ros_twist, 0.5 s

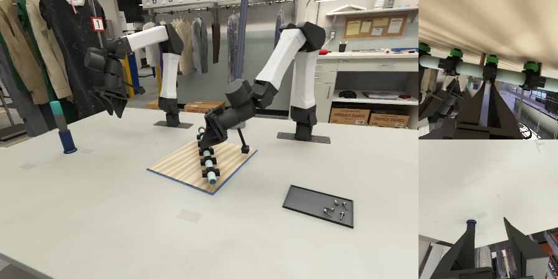R 312 -402 127, 40 -13 -91, 31 95 0, 61. L 361 -7 62, 30 -85 -44, 94 34 0, 12. Camera 971 268 381, -84 -35 -41, -37 93 -4

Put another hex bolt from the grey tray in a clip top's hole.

right_twist: {linear: {x: 0.000, y: 0.000, z: 0.000}, angular: {x: 0.00, y: 0.00, z: 0.00}}
right_gripper: {position: 0.061}
left_twist: {linear: {x: -0.002, y: 0.001, z: 0.009}, angular: {x: 0.01, y: 0.02, z: 0.00}}
left_gripper: {position: 0.012}
